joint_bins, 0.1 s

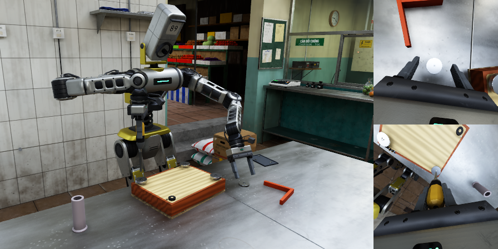R joints 91 76 -82 122 -85 97 1, 353 -316 263, 0 1 -100, 71 -70 -1, 31. L joints 66 24 -91 77 -132 53 50, 579 82 53, 48 -13 -87, -26 -96 0, 79. Torso joints 434. Base. Camera 1262 -963 587, -69 68 -25, 70 71 2

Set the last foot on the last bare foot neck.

128 128 128 128 128 128 128 0 126 126 128 124 127 125 128 148 128 128 128 128
